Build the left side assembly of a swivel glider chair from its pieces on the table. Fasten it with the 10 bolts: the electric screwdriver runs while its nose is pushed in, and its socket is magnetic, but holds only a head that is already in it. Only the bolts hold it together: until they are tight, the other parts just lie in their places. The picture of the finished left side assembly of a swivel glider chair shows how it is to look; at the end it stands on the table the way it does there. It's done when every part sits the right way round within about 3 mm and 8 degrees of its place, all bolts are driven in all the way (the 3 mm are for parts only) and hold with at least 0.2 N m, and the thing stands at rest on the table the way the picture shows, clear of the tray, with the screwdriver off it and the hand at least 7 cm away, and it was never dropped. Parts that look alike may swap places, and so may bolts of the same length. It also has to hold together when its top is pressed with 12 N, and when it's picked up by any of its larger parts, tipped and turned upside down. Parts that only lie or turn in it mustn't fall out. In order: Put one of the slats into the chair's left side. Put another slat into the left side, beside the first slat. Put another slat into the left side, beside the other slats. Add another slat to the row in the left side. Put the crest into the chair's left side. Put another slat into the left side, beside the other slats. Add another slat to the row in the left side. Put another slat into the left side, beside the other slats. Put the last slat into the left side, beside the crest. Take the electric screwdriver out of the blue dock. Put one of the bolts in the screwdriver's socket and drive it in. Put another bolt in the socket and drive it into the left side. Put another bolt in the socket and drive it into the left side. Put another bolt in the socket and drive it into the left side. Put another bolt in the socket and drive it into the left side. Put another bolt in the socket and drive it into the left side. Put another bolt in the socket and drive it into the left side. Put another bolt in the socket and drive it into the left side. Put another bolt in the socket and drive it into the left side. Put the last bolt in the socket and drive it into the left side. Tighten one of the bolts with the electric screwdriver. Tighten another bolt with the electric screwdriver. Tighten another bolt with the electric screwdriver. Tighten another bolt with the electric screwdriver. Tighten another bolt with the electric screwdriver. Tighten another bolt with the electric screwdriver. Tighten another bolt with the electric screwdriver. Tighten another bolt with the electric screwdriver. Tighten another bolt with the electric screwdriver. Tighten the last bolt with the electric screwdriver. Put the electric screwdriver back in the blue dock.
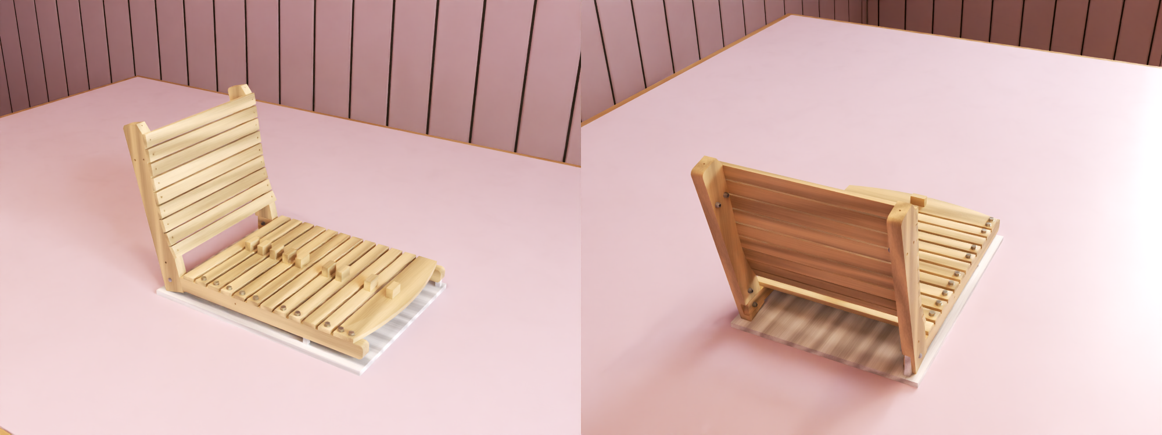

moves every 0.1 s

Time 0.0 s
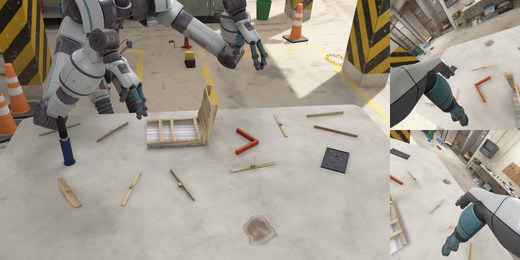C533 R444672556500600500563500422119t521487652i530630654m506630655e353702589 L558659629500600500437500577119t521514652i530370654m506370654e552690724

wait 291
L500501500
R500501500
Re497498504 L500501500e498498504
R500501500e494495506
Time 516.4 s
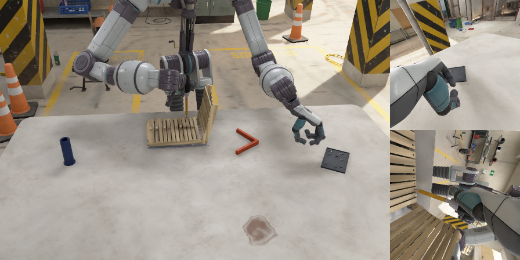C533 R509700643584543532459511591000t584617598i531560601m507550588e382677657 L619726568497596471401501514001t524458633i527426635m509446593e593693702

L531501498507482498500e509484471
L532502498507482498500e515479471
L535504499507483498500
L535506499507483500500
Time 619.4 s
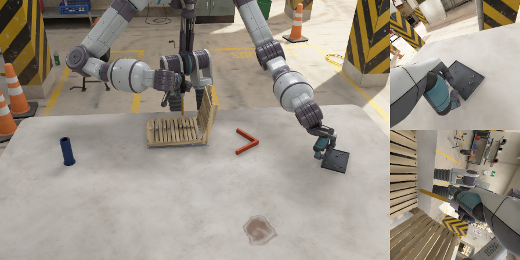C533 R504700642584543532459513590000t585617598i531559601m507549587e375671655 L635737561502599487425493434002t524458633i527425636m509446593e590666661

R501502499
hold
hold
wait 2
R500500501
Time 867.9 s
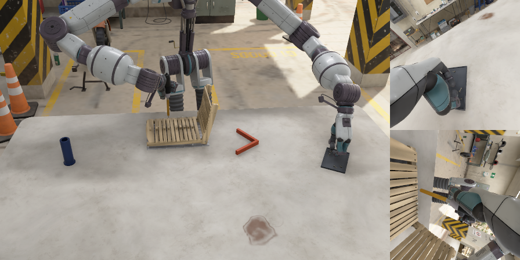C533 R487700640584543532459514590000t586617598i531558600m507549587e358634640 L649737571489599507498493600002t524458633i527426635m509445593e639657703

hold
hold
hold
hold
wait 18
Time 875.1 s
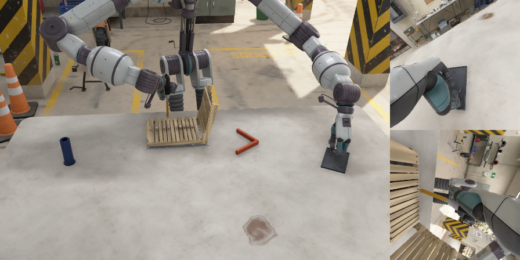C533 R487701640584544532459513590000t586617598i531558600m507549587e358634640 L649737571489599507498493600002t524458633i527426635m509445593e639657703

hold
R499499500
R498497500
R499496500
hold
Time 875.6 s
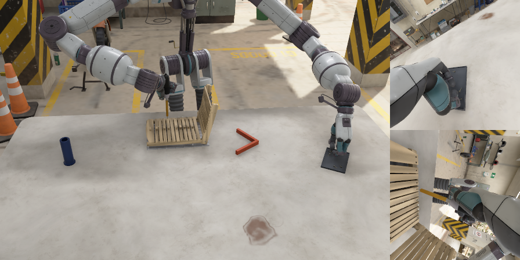C533 R486700640584544532459514590000t586617598i531558600m507549587e357633640 L649737571490599507498493600002t524458633i527426635m509445593e639657703

hold
hold
hold
hold
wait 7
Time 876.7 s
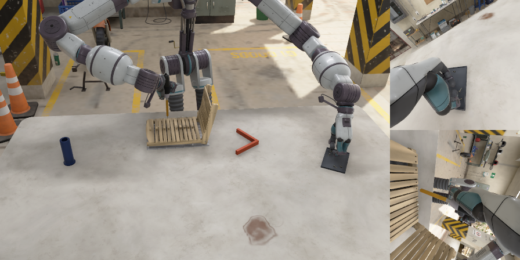C533 R486700640584543532459514590000t586617598i531558600m507549587e357633640 L649737571489599507498493600002t524458633i527426635m509445593e639657703

hold
hold
hold
hold
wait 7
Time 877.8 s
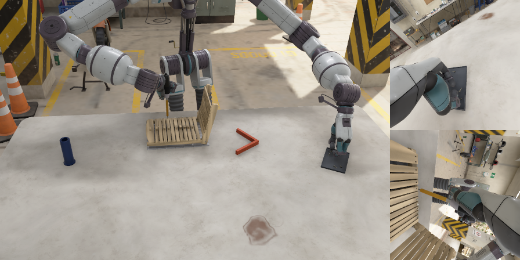C533 R486700640584543532459514590000t586617598i531558600m507549587e357633640 L649737571489599507498493600002t524458633i527426635m509445593e639657703

hold
hold
hold
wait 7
R500496500
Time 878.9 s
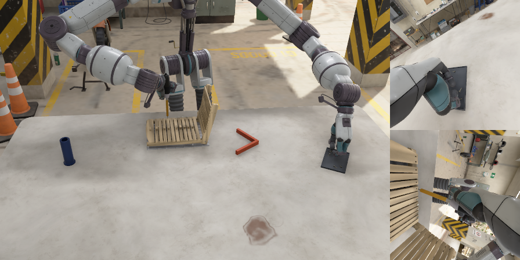C533 R486700640584543532459514590000t586617598i531558600m507549587e357633640 L649737571489599507498493600002t524458633i527426635m509445593e639657703

R500492501
R500489501
R500488500
R500488499
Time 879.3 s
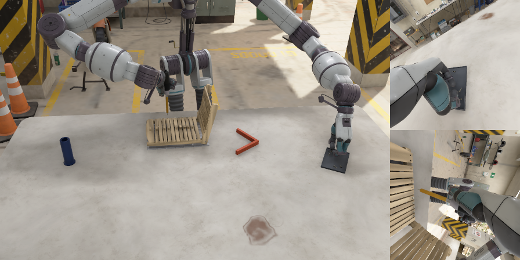C533 R487696640584543532459514590000t586617598i531558600m507549587e356630639 L649737571489599507498493600002t524458633i527426635m509445593e639657703

R500488499
R500490499
hold
hold
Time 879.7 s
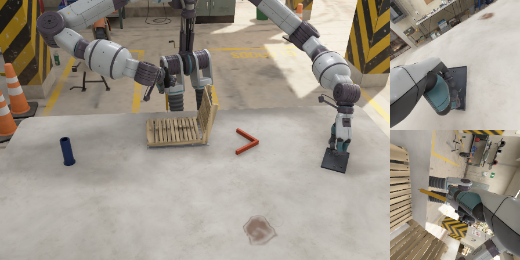C533 R487692640584543532459514590000t586617598i531558600m507549587e356628639 L649737571489599507498493600002t524458633i527426635m509445593e639657703

hold
hold
hold
hold
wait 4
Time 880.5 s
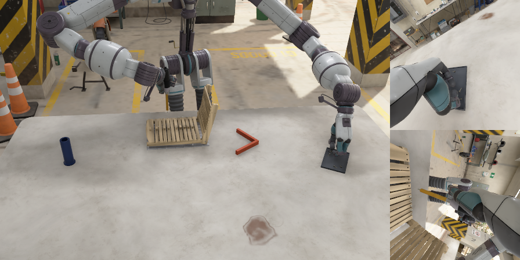C533 R487693640584543532459514590000t586617598i531558600m507549587e356628639 L649737571489599507498493600002t524458633i527426635m509445593e639657703

R500501500
R500504500
R500505500
R500505500
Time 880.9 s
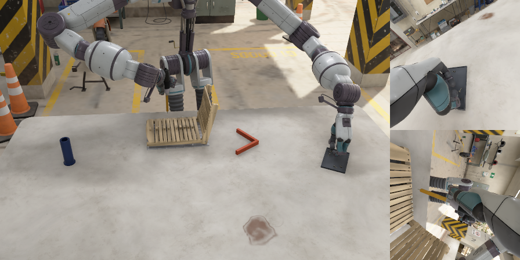C533 R487694640584543532459513590000t586617598i531558600m507549587e356629639 L649737571489599507498493600002t524458633i527426635m509445593e639657703

R499505500
R499506500
R499506500
R500506500
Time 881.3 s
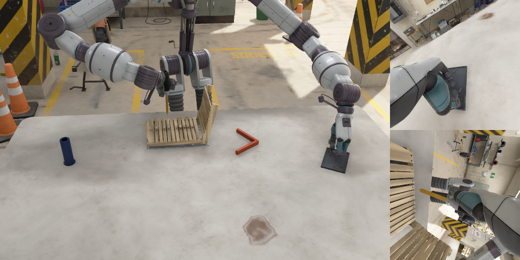C533 R486697640584543532459514590000t586617598i531558600m507549587e356631640 L649737571489599507498493600002t524458633i527426635m509445593e639657703

R501506500
R501506500
R500506500
R500505500
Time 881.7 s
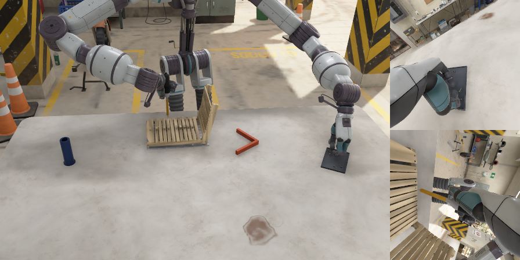C533 R487700640584543532459514590000t586617598i531558600m507549587e357633640 L649737571489599507498493600002t524458633i527426635m509445593e639657703

R500504500
R500502500
R500501500
hold
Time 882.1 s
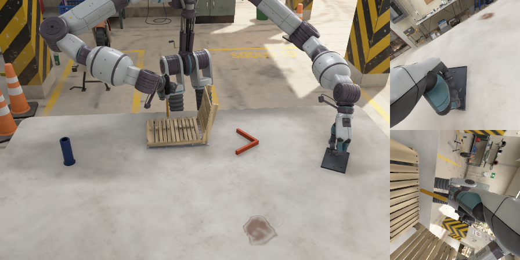C533 R487701640584543532459514590000t586617598i531558600m507549587e358634640 L649737571489599507498493600002t524458633i527426635m509445593e639657703

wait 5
R499500501
R499500500
hold
R500499499
R501500499
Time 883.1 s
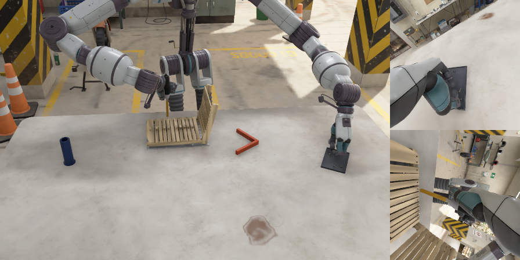C533 R487701640584543532459514590000t586617598i531558600m507549587e357633640 L649737571489599507498493600002t524458633i527426635m509445593e639657703

hold
R500500501
hold
hold
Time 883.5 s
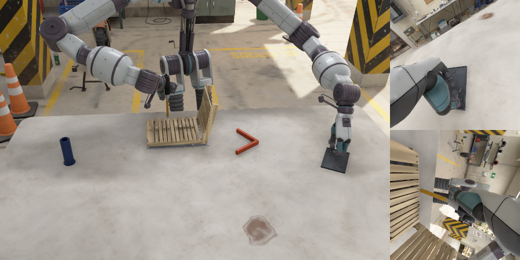C533 R487701640584544532459514590000t586617598i531558600m507549587e358634640 L649737571489599507498493600002t524458633i527426635m509445593e639657703

R499500500
R499501500
hold
hold
R500501500
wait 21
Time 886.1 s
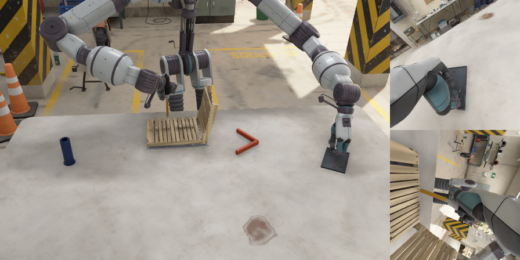C533 R487701640584544532458514590000t586617598i531558600m507549587e358634640 L649737571489599507498493600002t524458633i527426635m509445593e639657703

hold
hold
R499498500
R499497500
R500496500
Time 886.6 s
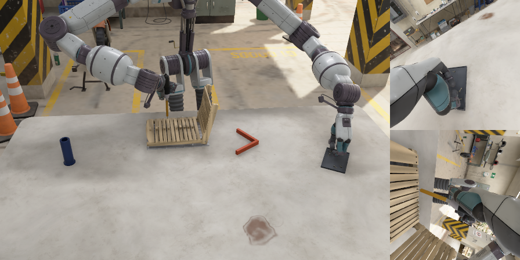C533 R486701640584544532459514590000t586617598i531558600m507549587e357633640 L649737571489599507498493600002t524458633i527426635m509445593e639657703

R500497500
hold
hold
hold
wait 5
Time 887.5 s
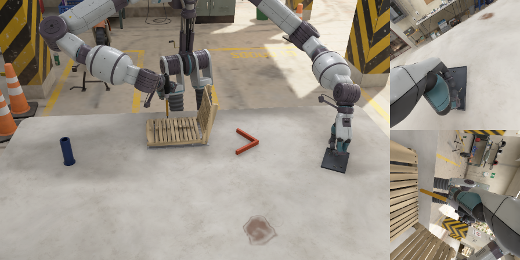C533 R486700640584543532459514590000t586617598i531558600m507549587e357633640 L649737571489599507498493600002t524458633i527426635m509445593e639657703

hold
hold
hold
hold
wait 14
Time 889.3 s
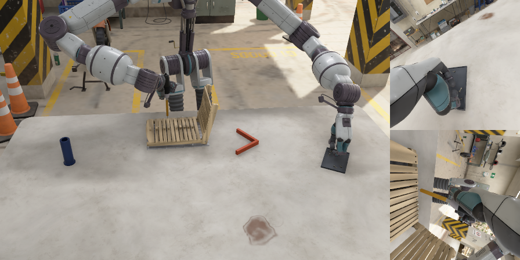C533 R486700640584543532459514590000t586617598i531558600m507549587e357633640 L649737571489599507498493600002t524458633i527426635m509445593e639657703

hold
hold
hold
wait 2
R499496500
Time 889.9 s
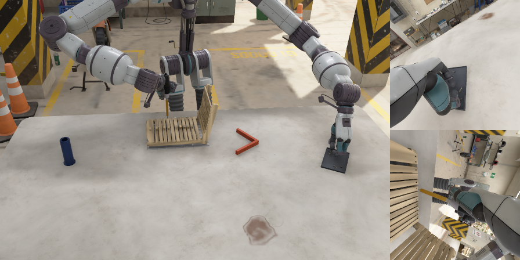C533 R486700640584543532459514590000t586617598i531558600m507549587e357633640 L649737571489599507498493600002t524458633i527426635m509445593e639657703

R499491499
R500488499
R500488500
R500488500
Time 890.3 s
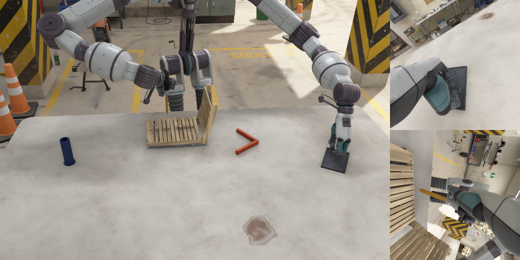C533 R486695640584543532459514590000t586617598i531558600m507549587e356630639 L649737571489599507498493600002t524458633i527426635m509445593e639657703

R500488500
R500491501
hold
hold
hold
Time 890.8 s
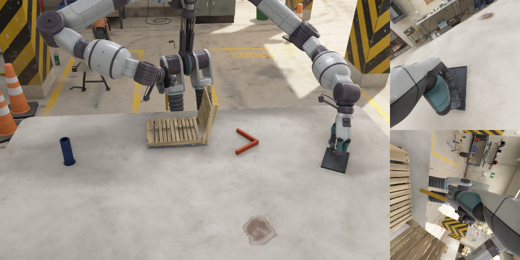C533 R486692640584543532459514590000t586617598i531558600m507549587e356628639 L649737571489599507498493600002t524458633i527426635m509445593e639657703

hold
hold
hold
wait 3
R500500500
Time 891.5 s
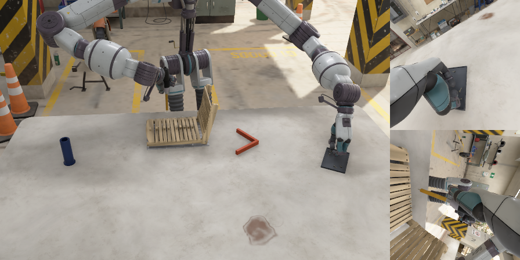C533 R486692640584543532459514590000t586617598i531558600m507549587e356628639 L649737571489599507498493600002t524458633i527426635m509445593e639657703

R500502499
R500505499
R500506500
R500506500
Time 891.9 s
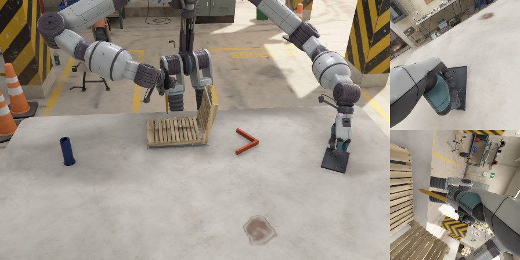C533 R486694640584543532459513590000t586617598i531558600m507549587e356629639 L649737571489599507498493600002t524458633i527426635m509445593e639657703

R501506500
R501506500
R500506500
R500505500
